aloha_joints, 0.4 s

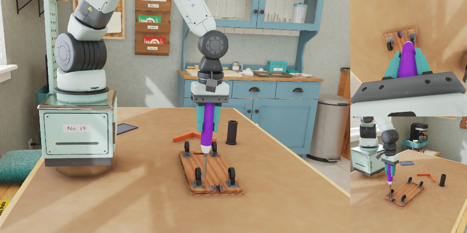R joints 50 31 28 122 -24 33 -93, 359 -208 202, 1 1 -100, -100 3 -1, 32. Camera 144 -1026 453, 14 95 -26, 99 -14 4
[0.866, 0.534, 0.482, 2.125, -0.414, 0.567, -1.631, 0.34]

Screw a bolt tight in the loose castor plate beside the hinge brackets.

[1.133, 0.615, 0.612, 2.135, -0.314, 0.510, -1.875, 0.00]
